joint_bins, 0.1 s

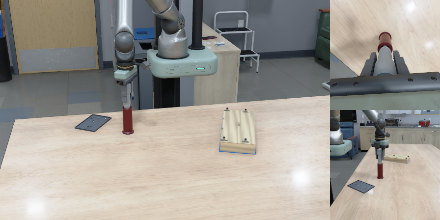R joints 56 40 30 106 -29 42 -69, 464 -274 153, 0 0 -100, 86 -51 0, 35. Torso joints 564. Base. Camera 2040 -420 771, -90 17 -39, 19 98 0

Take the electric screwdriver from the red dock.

131 122 132 127 133 135 124 58 128 128 128 128
